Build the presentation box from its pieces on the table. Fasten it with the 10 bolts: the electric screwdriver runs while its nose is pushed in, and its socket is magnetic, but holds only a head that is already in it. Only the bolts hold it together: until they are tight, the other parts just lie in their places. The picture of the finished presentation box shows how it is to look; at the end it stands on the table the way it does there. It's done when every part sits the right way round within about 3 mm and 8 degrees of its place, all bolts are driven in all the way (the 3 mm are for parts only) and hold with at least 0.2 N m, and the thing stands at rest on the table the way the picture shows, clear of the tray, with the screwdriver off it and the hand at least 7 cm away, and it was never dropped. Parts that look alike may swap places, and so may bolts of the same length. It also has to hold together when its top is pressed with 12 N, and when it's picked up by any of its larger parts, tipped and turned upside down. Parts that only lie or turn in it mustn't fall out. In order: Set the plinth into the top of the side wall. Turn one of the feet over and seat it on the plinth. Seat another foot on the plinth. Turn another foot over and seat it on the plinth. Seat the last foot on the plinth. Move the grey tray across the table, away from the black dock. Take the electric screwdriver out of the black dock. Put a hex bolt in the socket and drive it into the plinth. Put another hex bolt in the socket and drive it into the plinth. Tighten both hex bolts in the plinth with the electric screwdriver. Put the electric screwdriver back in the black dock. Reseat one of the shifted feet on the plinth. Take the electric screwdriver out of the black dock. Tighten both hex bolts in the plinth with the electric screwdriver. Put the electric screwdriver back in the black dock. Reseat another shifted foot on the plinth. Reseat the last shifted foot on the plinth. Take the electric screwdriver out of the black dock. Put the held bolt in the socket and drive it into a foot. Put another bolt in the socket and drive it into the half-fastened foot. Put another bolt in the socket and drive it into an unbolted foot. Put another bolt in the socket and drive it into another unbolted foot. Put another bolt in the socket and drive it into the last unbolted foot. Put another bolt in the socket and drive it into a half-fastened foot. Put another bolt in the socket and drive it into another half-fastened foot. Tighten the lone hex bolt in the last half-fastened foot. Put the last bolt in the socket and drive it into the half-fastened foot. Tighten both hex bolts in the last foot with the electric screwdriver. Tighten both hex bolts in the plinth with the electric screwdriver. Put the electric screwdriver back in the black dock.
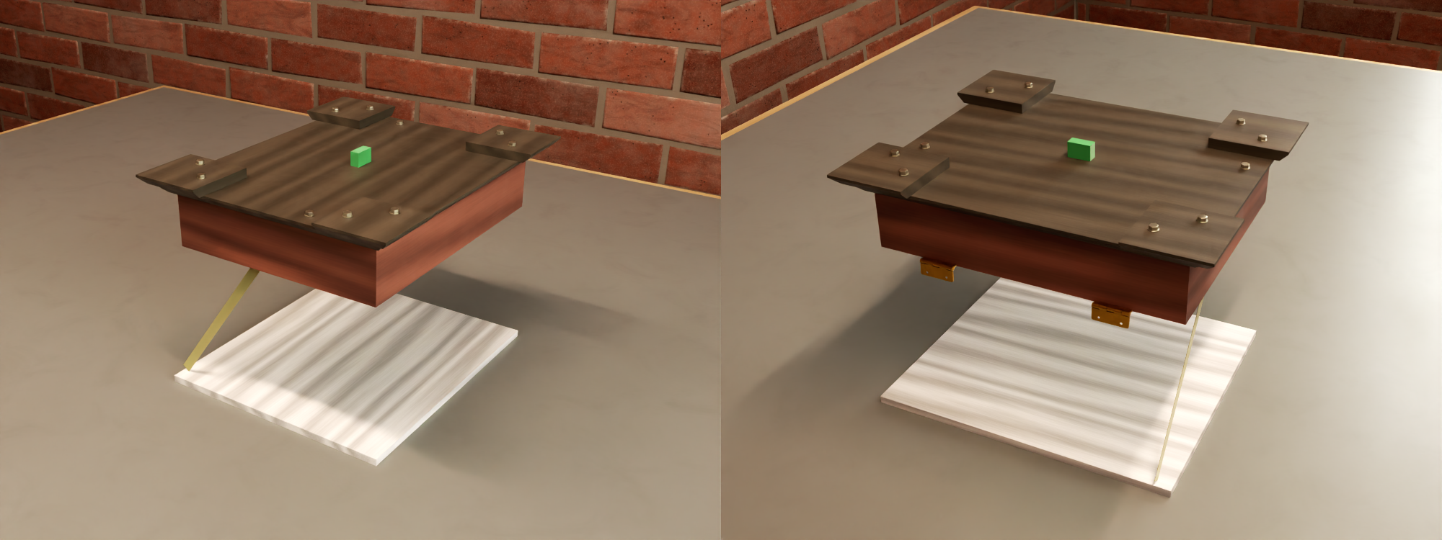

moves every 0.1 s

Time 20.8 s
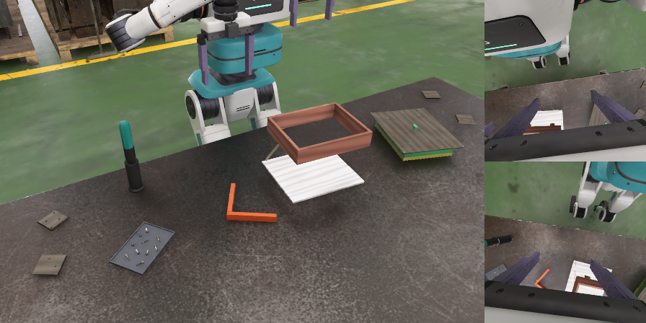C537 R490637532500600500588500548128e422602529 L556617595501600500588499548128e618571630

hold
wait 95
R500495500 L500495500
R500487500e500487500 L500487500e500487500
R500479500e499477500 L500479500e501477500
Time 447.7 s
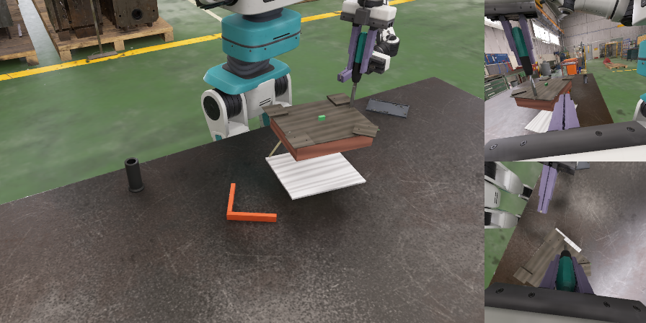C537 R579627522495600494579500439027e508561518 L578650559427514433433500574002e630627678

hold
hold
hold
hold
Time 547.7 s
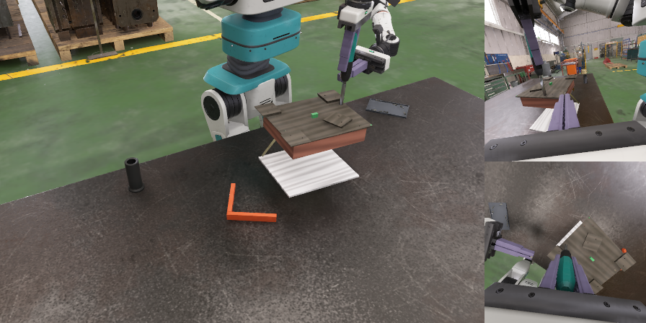C537 R572628530494600502457500410027e502557518 L578650559427514433433500574002e630627678

R499502498501449501500
R499502498501449501500e503506499
R499502498500449500500
R500501498500449500500
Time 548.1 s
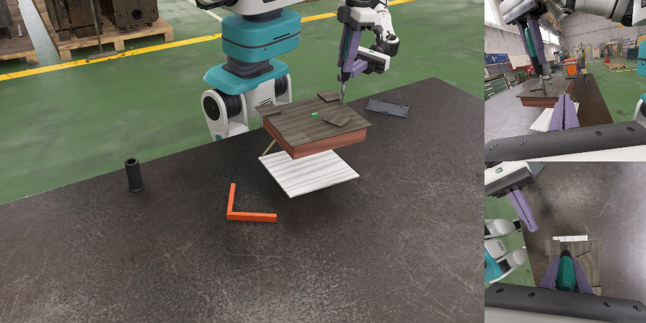C537 R572628528493600497532500405027e503560517 L578650559427514433433500574002e630627678

R500502498500449501500
R501502498500449499500
R501501497501449499500e494505495
R502502498499449499500
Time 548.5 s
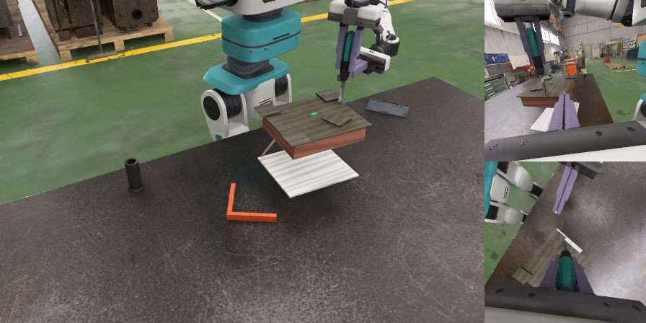C537 R572628528496600494589501455027e502562515 L578650559427514433433500574002e630627678

R503501499499449500500
R503501499499448499500
R503502499501449498500e490507494
R503501500500449498500
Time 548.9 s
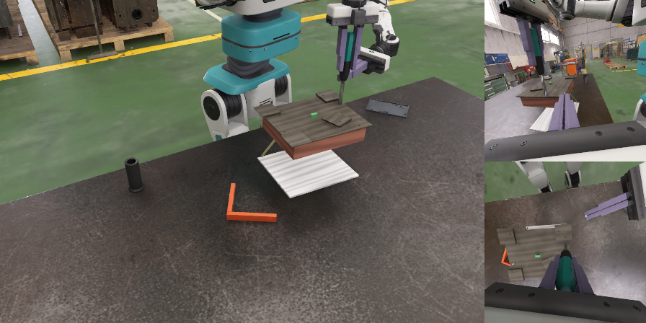C537 R574628528502600493595500531027e500565514 L578650559427514433433500574002e630627678

R503501501501449500500
R502501502499458500500
R501499501500478500500
R500497500500494501500
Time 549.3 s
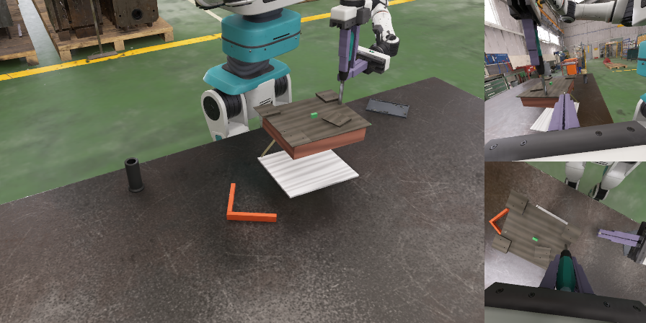C537 R574628529505600494569501572027e499568512 L578650559427514433433500574002e630627678

hold
R500498499
R500498499501500500500
hold
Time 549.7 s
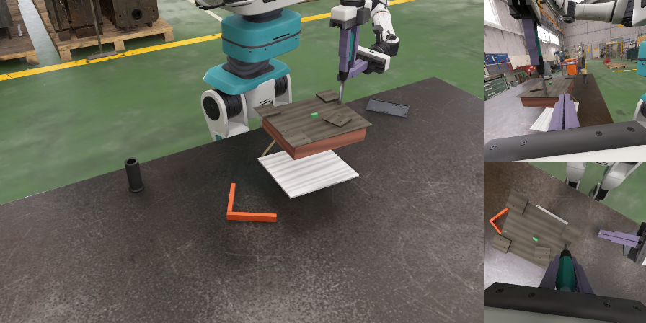C537 R574628529504600496569500573027e498568512 L578650559427514433433500574002e630627678

hold
hold
hold
hold
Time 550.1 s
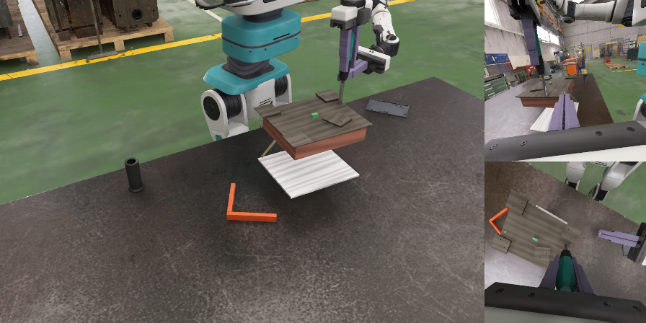C537 R574628528505600495569500573027e498568512 L578650559427514433433500574002e630627678

hold
hold
R499499500
R500498500
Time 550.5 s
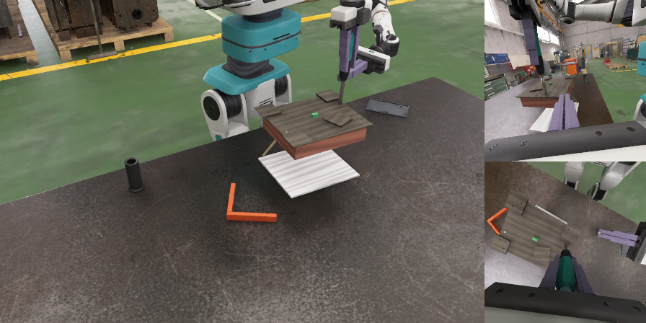C537 R574628528506600495569499572027e498568512 L578650559427514433433500574002e630627678

hold
R499499499
hold
R499498500
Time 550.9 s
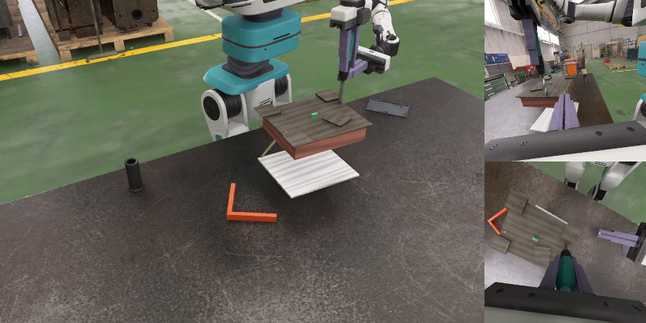C537 R574628528506600496569499572027e498568512 L578650559427514433433500574002e630627678

R500498500
hold
hold
hold
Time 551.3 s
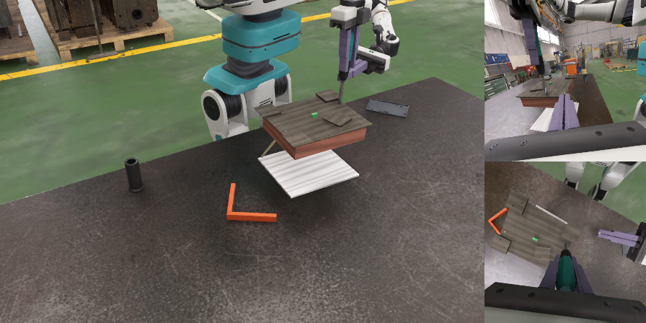C537 R574628529505600496569499572027e498568512 L578650559427514433433500574002e630627678

hold
hold
hold
R500497500
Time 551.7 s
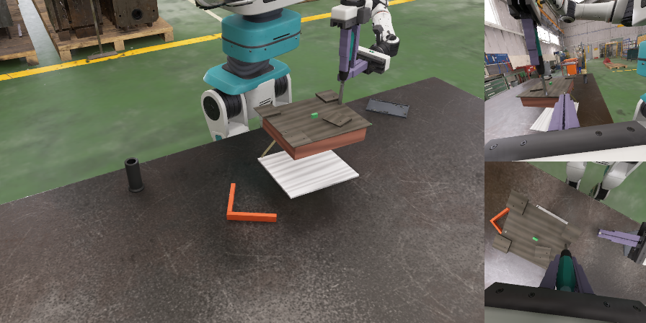C537 R574628529505600493569501572027e499568512 L578650559427514433433500574002e630627678

R500494499
R500492500
R499491500
R500490500
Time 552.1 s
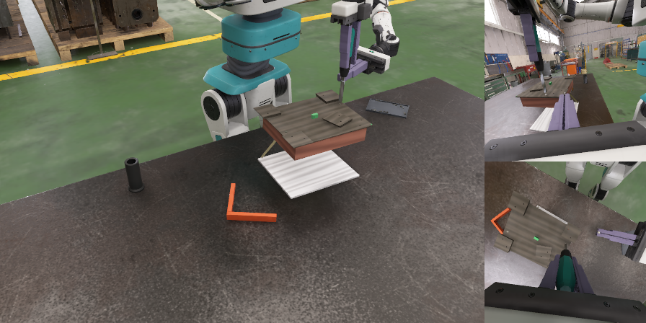C537 R574625528505600494569500572027e498567512 L578650559427514433433500574002e630627678

R500490501
R500493501
R500496500
hold
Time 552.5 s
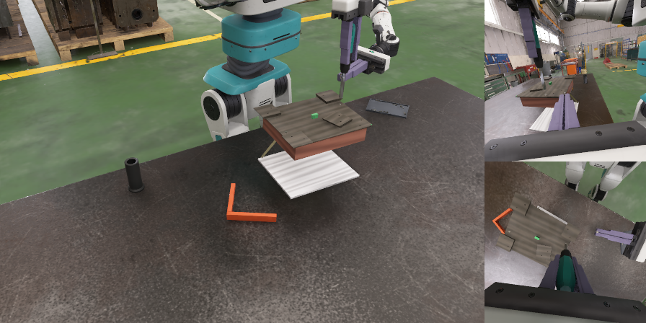C537 R574622528505600494569500572027e499566513 L578650559427514433433500574002e630627678

hold
hold
hold
hold
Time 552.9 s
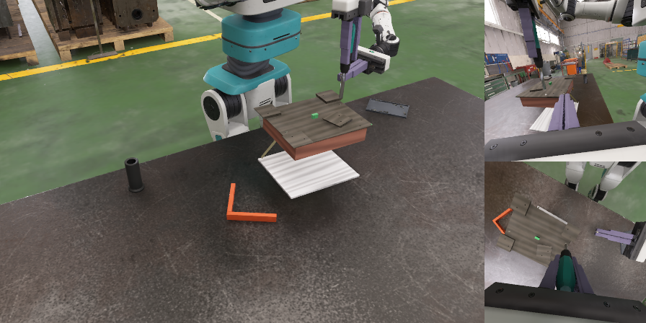C537 R574622528505600494569500572027e499565513 L578650559427514433433500574002e630627678

hold
hold
hold
hold
